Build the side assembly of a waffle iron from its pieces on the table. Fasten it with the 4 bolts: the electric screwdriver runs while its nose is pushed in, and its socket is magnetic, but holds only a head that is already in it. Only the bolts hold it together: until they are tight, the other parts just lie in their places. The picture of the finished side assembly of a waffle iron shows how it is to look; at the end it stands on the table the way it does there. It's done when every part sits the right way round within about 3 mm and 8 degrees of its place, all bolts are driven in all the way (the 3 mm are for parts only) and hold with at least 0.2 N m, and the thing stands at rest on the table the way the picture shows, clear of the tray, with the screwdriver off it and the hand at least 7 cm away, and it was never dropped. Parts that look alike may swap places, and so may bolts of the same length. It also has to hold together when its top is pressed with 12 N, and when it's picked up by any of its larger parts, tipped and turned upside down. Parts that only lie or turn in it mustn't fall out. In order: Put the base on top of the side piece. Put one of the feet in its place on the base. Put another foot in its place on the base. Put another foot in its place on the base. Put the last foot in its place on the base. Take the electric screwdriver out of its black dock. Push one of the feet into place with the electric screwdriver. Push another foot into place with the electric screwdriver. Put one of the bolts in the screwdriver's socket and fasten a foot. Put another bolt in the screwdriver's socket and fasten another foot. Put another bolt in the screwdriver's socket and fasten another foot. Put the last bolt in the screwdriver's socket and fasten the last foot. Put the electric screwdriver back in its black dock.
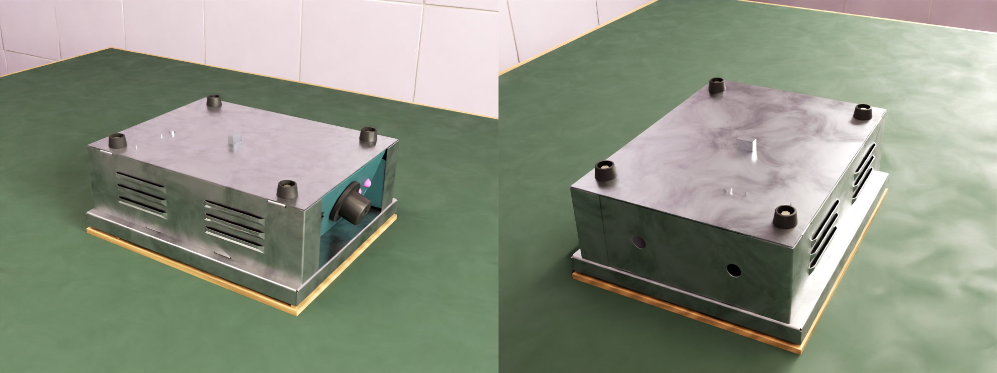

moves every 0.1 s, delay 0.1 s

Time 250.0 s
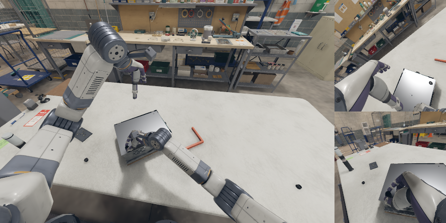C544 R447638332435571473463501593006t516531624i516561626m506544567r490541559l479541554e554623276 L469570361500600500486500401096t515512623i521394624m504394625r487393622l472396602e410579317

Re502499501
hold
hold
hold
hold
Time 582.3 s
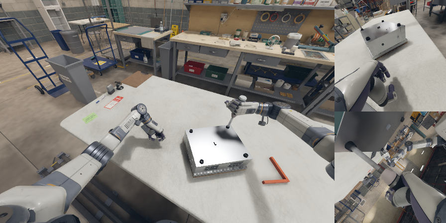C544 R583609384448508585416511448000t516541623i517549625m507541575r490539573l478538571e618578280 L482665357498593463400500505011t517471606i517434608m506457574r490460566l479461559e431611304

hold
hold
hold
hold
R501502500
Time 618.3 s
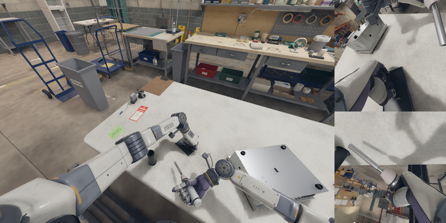C544 R508646286404479479487593467000t515541623i517549625m506541575r490539573l478538571e614612247 L534675352500600500417500555001t518464606i518441607m506456574r490460566l479461559e466602310

Li501504498m500500497r500500497l501499497
Rt507531484 Lt500497499m500500497r500500497l501499498
Ri507468481 Lt500498500i500502500m500500497r500500497l501500498
L500501499t500498500m500500497r500500497l500500498
Lt500500501i500501501m500500497r500500497l500500498
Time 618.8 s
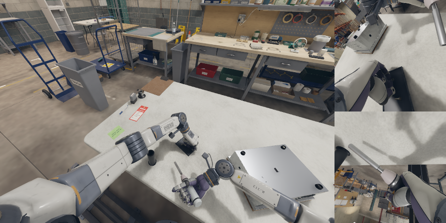C544 R508646286404479479487593467000t515541623i517549625m506541575r490539573l478538571e614612247 L534675352500600500417500555000t518460604i519446605m507456569r490460561l479460555e466602310

Ri507467480 Lt500499501m500500497l500499498
Lr500499498
L499502500t500500501
Lt500501501i500500501m500500501r500499500l500500501
L498502500i500499501m500500502r500499502
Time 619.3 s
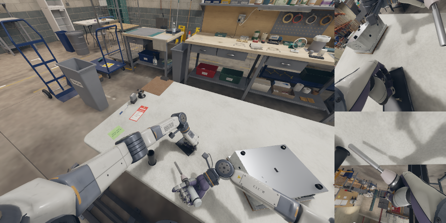C544 R508646286404479479487593467000t515541623i517550625m506541575r490539573l478538571e614612247 L534675352500600500417500555000t518460605i519445606m507456566r490459558l479459553e466602310

L497502501t500501501m500500503r500500503l500501502
L497501502t500502501m500500503l500501503
L497501503m500500503r500501502
L498501502i499498501m500500506r500501505l500501505
Rt508530484 Lt500496500i500503501
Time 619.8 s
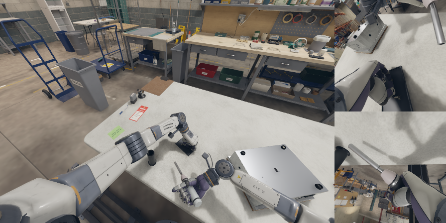C544 R508646286404479479487593467000t515541623i517550625m506541575r490539573l478538571e614612247 L533676352500600500417500555000t518462606i519444607m507456570r490459562l478460556e466601310

hold
Li500504501
Lt500500499i500500499
Lt500497498i500502498m500500498r500500499l500500498
Lt501496497i501503497m500500497r500500497l501500497
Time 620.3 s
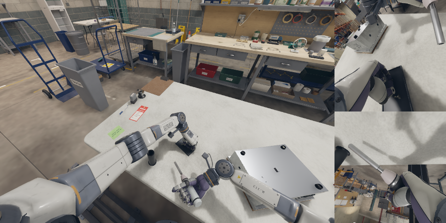C544 R508646286404479479487593467000t516541623i517550625m506541575r490539573l478538571e614612247 L533675352500600500417500555000t518460606i519445608m507456574r490460566l478461560e466601310

L500500500t500497498m500500497
Lt501496498m500500497r500500497l501499497
L500501500t500496498i500504498m500500497r500500497
Lt500495498i500505498m500500497l500500498
Li501505498m500500497r500500497l500500498
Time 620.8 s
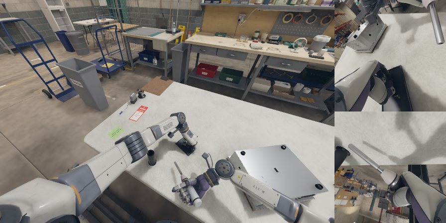C544 R508646286404479479487593467000t516541623i517550625m506541575r490539573l478538571e614612247 L533676352500600500417500555000t518460606i519446607m507456569r490460561l479460555e466601310

Lm500500497l500500498
Lm500500497r500500497l500499498
Lm500500497r500499498l500499498
Lm500500497e512513485
Lm500499498r499499499l500499499
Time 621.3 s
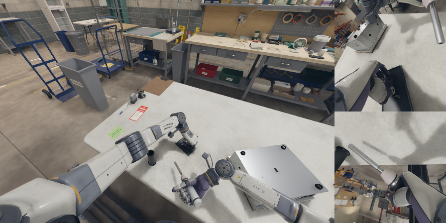C544 R508646286404479479487593467000t516541623i517550625m506541575r490539573l478538571e614612247 L533676353500600500417500555000t518460606i519446607m507456565r491459558l479460552e467602309

Lr499499499l500499499
L498501500
Rt506530485 Lr500499499
L499500500t501496498i500504498r500499499
L499497500t501497498
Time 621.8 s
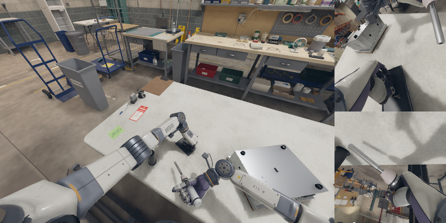C544 R508646286404479479487593467000t516541623i517550625m506541575r490539573l478538571e614612247 L533675352500600500417500555000t518460606i519446607m507455563r490458557l478458551e469605306

L500494500r500499499
Rt507530484 L500491500t501498499i501503499r500499500e493500502
L500491500t500498499
Lm500500501r500500501l500500501
hold
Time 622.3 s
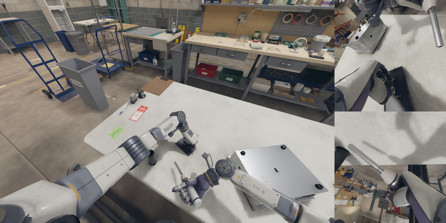C544 R508646286404479479487593467000t516541623i517549625m506541575r490539573l478538571e614612247 L532672352500600500417500555000t518460606i519446608m507455563r490457556l478458551e466605307

Lt500498499i500502498m500500502
Lr500500501l501501501
hold
Lm500501501
hold
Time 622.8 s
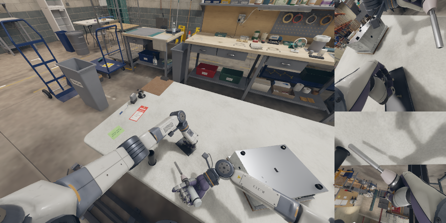C544 R508646286404479479487593467000t516542623i517549625m506541575r490539573l478538571e614612246 L532672352500600500417500555000t518460606i519446607m507456566r490457558l479459553e466605307

hold
Lr500501501
Ll500500501
L498499499499498500500t500499500
L492496498497493501500e481507500
L484494496494486501500
L477494493492480501500t500498499
L473496491490477500500e457522487
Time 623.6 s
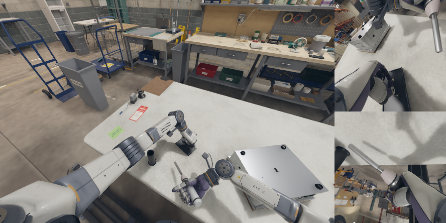C544 R508646286404479479487593467000t516542623i517549625m506541575r490539573l478538571e613612246 L529670351499600495411502545000t518460606i519446607m507456566r490458559l478459553e456610305

L471498491490475501500
R499502502 L471500492489475501500
R498507506502500500500 L472502492489475501500
R495512511503500501500 L472504492489475501500
R493518516505500501500 L471506492490475501500
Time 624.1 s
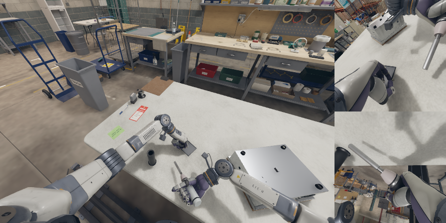C544 R507648287405479479486594468000t516542623i517549625m506541575r490539573l478538571e612613248 L515670346504598478400505504000t518460606i519446607m507456566r490458559l478459553e438619296

R492521519505500501500 L471508492490476501500
R493520519505500501500 L474509492491479501500
R494517516504500500500 L479509493492482501500
R495513512504501500500 L484509495494486501500
R497508507 L489507497496491501500
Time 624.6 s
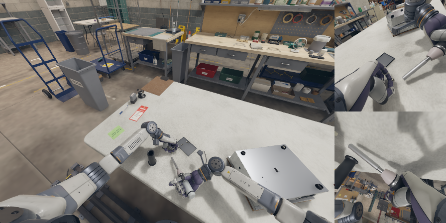C544 R504657296405477477483595475000t516542623i517549625m506541575r490539573l478538571e604618252 L503674342512593467405501468000t518460606i519446607m507456566r490458559l478459553e427624286

R499504503
Rt508530485 L499501499
hold
hold
hold
hold
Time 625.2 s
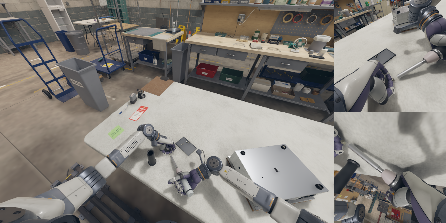C544 R503658297405478478483596476000t516541624i517549625m506541575r490539573l478538571e603619252 L501675341513593465407499463000t518460606i519446607m507456566r490458559l478459553e426625285

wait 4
L500502500i501503498r500499499l500500499
L500504500m500500499
L500506500
L500506500
L500507500m500499499
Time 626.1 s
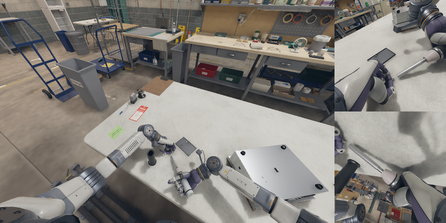C544 R503658297405478478483596476000t516541624i517549625m506541575r490539573l478538571e603619252 L501677342514593465407500463000t518460605i520446607m507456565r490458558l478459553e426625285

L500506500500499500500i500503499r499500499l500499500
L499505499
Rt507531484
L499504499
hold
